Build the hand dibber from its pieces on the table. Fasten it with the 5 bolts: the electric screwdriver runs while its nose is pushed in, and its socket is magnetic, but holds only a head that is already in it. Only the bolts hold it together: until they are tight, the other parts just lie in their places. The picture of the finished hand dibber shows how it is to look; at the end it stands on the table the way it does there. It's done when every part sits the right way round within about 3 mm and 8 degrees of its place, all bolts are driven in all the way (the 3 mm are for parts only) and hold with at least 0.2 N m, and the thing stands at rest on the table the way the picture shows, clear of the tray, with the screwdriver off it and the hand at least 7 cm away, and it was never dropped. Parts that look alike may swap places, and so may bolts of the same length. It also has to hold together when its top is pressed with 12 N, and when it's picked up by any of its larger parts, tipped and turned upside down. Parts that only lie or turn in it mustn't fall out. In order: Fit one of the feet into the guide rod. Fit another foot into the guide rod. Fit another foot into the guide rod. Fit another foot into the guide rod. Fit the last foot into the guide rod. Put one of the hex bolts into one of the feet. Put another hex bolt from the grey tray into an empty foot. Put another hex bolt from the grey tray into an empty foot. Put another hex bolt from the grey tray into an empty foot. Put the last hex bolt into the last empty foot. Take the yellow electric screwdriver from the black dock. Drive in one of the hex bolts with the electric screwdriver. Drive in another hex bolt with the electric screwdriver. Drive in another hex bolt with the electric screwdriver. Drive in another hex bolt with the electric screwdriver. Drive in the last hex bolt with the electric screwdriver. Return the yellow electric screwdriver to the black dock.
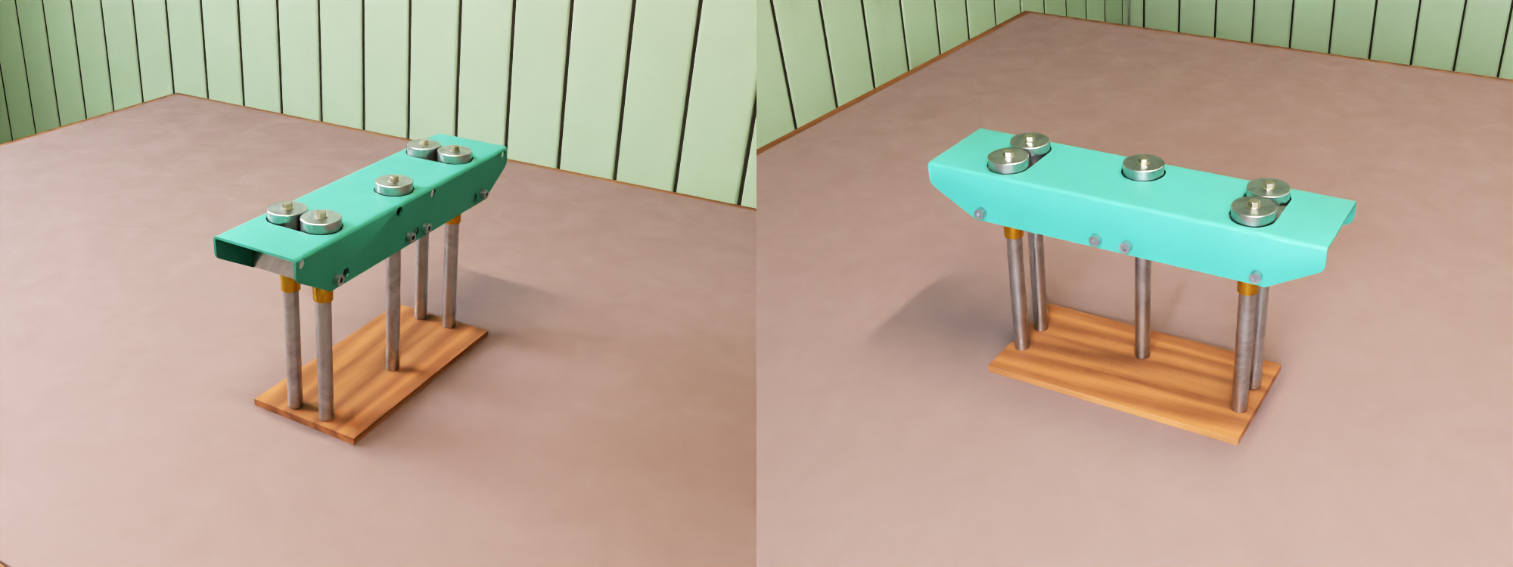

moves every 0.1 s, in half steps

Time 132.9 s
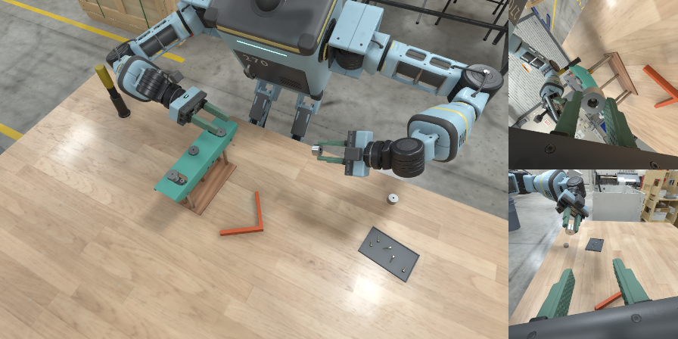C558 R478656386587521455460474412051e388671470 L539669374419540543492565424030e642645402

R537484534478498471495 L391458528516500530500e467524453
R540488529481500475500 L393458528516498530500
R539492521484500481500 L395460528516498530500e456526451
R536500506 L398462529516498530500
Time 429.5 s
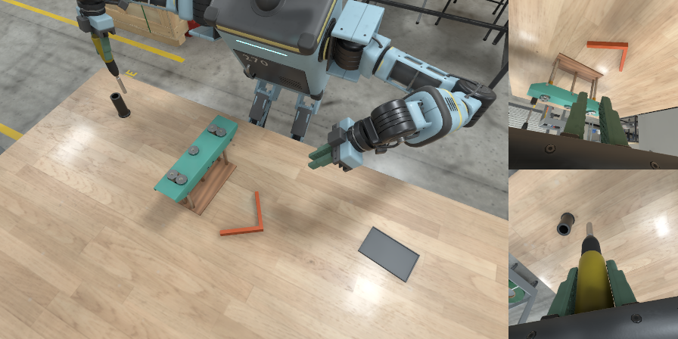C558 R381652454485598484573500431035e379637527 L533663358435576508487499401017e633646390

R412532551500514500500
R423544543500512500500
R450558528498508502500
R476568513
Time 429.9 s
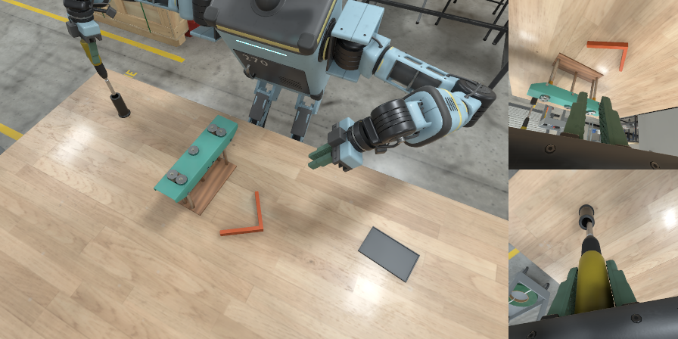C558 R367663462484597485567500426035e383641539 L533663358435576508487499401017e633646390

R494566503e510518522
R500560500
R502556502
R502552502
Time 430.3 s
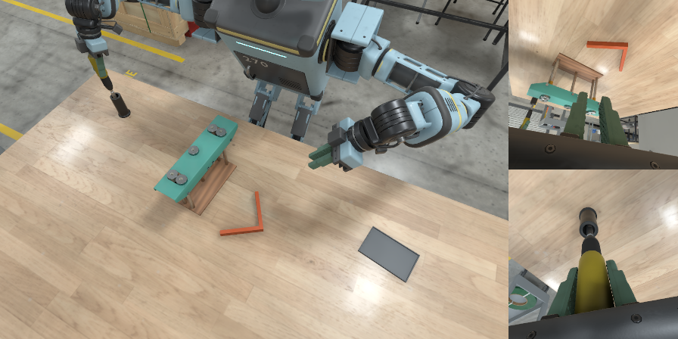C558 R366677462483597485567500426035e386644544 L533663358435576508487499401017e632647390

R502544502
R500530500
R500514500
hold
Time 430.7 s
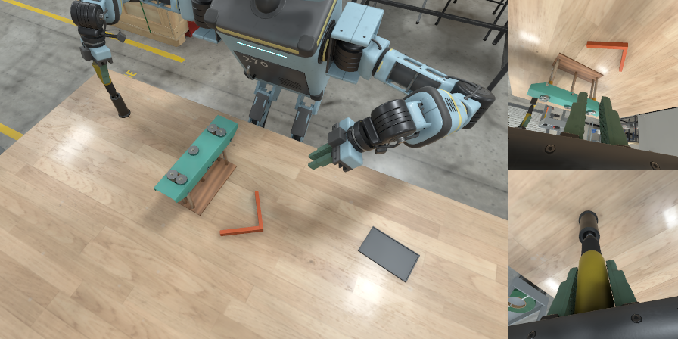C558 R366682462484597485567500426035e386645545 L533663358435576508487499401017e632647390

hold
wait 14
R500500502
R500504502
R500506502
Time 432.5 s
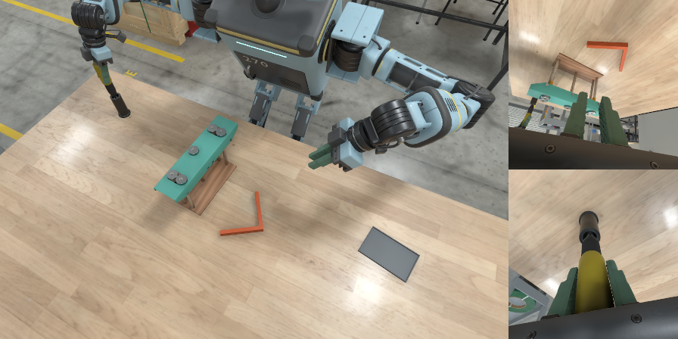C558 R366683462484597485567500426035e387645546 L533663358435576508487499401017e632647390

R500508502
R500508502
R502508500
R502508500
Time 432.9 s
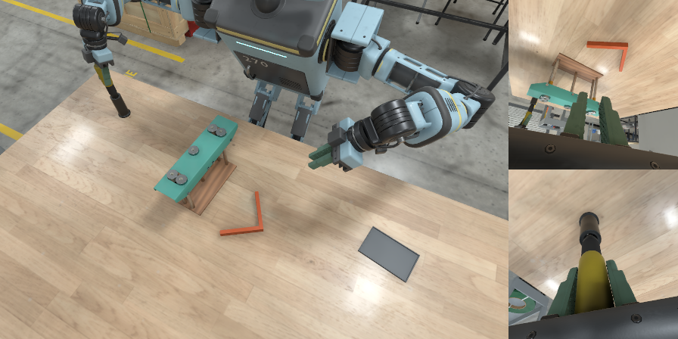C558 R366685462483597485567500426035e387645546 L533663358435576508487499401017e632647390

R500510500
R500508500
hold
hold
R500498500
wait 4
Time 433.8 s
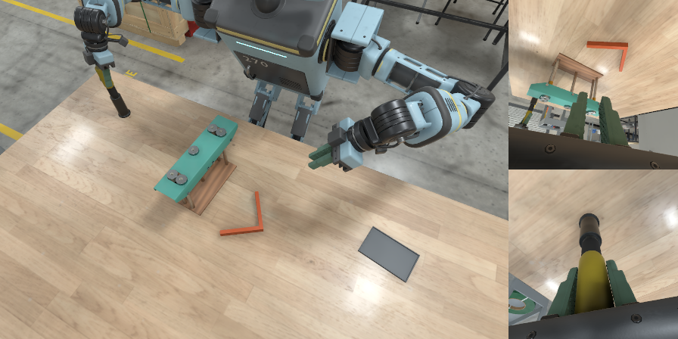C558 R366687463484597485567500426035e387645546 L533663358435576508487499401017e632647390

R500498500500500500523
R500500500
hold
hold
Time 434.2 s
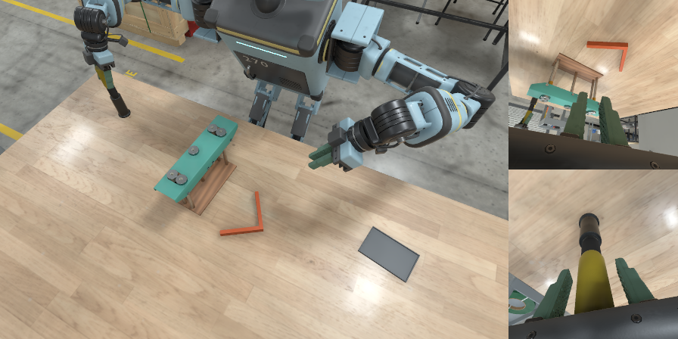C558 R366687463484597485567500426058e387645546 L533663358435576508487499401017e632647390

hold
R500494500
R500482500
R498458500
R498434502
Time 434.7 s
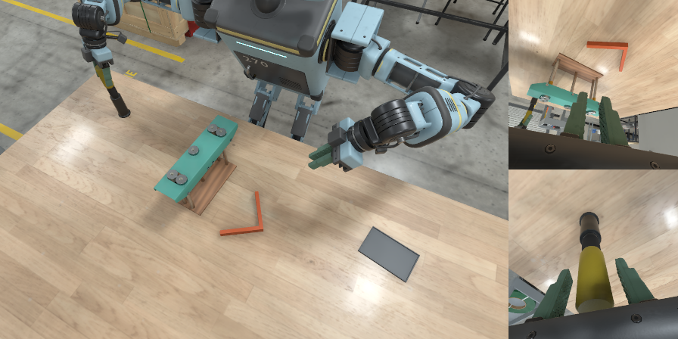C558 R366682463484597485567500426058e387645546 L533663358435576508487499401017e632647390

R500420502
R500416502
R500430502
R500452500
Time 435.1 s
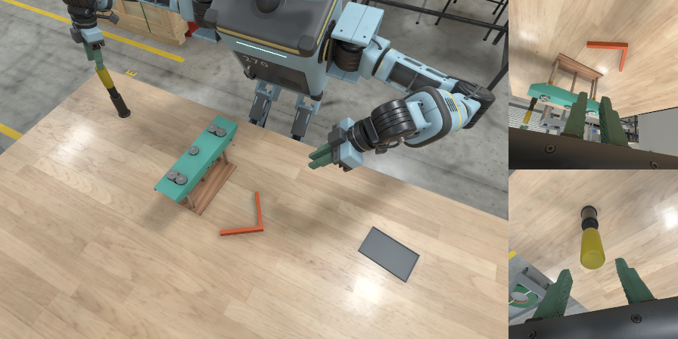C558 R366666463484597485567500426058e385643542 L533663358435576508487499401017e632647390

R502474500
hold
hold
hold
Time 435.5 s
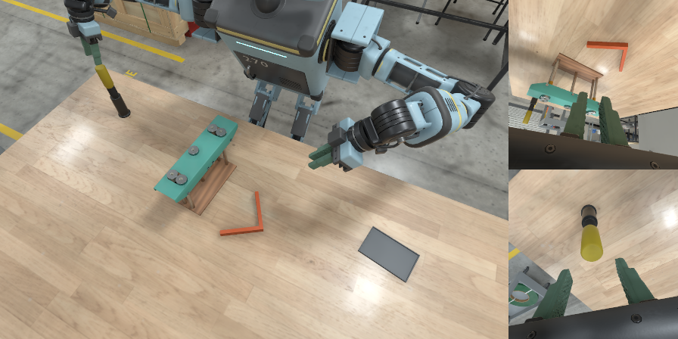C558 R366662463484597485567500426058e384643540 L533663358435576508487499401017e632647390

hold
hold
hold
hold
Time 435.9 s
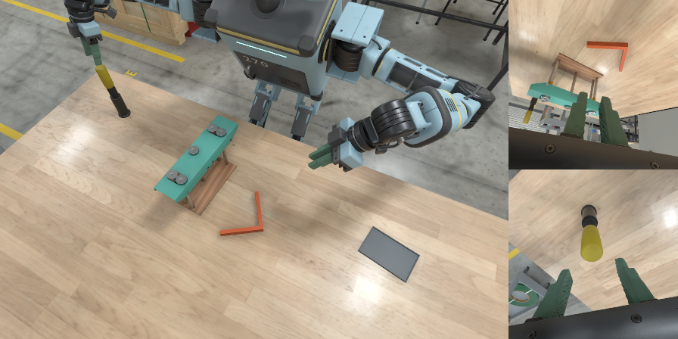C558 R366662463484597485567500426058e384643540 L533663358435576508487499401017e632647390

hold
hold
hold
hold
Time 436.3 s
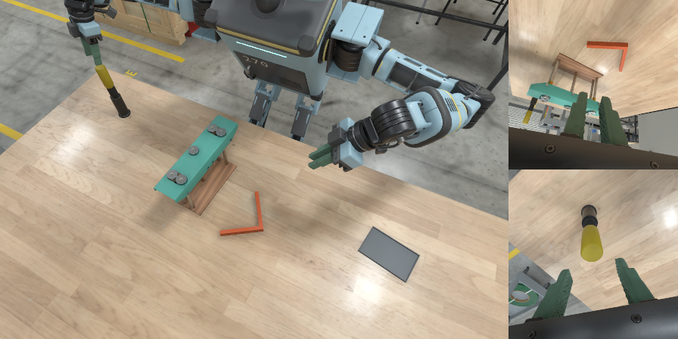C558 R366662463484597485567500426058e384643540 L533663358435576508487499401017e632647390

done
